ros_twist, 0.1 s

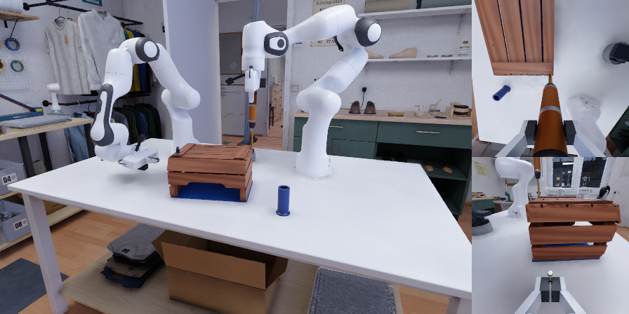R 419 -270 94, -17 98 -12, 99 17 0, 2. L 287 135 362, 1 -2 -100, -97 -23 0, 31. Camera 1372 523 468, -88 -38 -29, -39 92 -1

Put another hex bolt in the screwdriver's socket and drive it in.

right_twist: {linear: {x: 0.000, y: 0.000, z: 0.000}, angular: {x: 0.00, y: 0.00, z: 0.00}}
right_gripper: {position: 0.008}
left_twist: {linear: {x: 0.000, y: 0.001, z: -0.004}, angular: {x: 0.00, y: 0.00, z: 0.00}}
left_gripper: {position: 0.000}
